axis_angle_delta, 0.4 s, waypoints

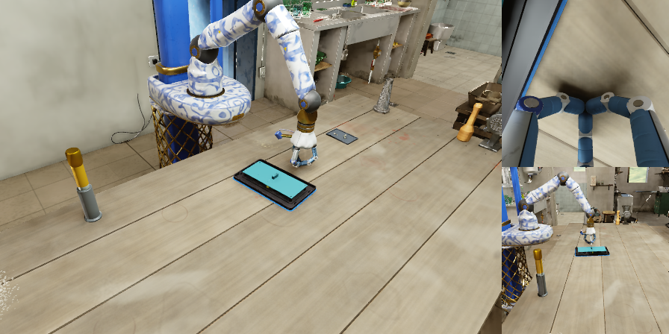R 536 80 7, 0 0 -100, -17 99 0, 4, tips 0 -10 132, 8 4 132, -9 5 132. Base. Camera 1141 -741 679, -60 56 -57, 67 75 4

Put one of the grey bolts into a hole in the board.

position: -0.1 0.0 0.4; gripper: 0.2; thumb: 0.0 0.1 0.0; index: -0.1 -0.1 0.0; middle: 0.1 0.0 -0.1
